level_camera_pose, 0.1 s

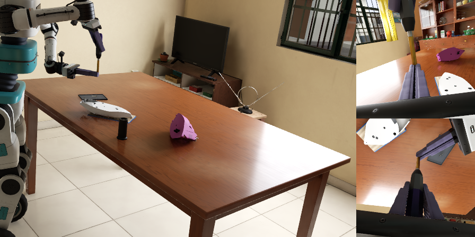R -363 414 2225, 36 89 29, -62 0 78, 29. L -378 555 2221, 99 1 -16, -16 0 -99, 2. Base. Camera 726, 4 32 95, 99 -12 0
R409604806536589529438500578029 L405639805599501484484500401002 B500500500

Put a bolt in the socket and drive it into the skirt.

R409604806536589529438500579019 L405638805599500484484500401000
